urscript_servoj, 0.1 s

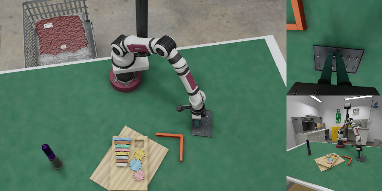R joints -42 48 97 -2 34 -45, 325 314 16, 4 12 -99, -95 30 0, 9. Camera 978 -49 1504, -50 7 -87, 16 99 -1
servoj([-0.7369, 0.8318, 1.7015, -0.0366, 0.5896, -0.7875])
rq_move(225)

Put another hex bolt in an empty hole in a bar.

servoj([-0.7371, 0.8339, 1.7020, -0.0355, 0.5858, -0.7863])
rq_move(254)
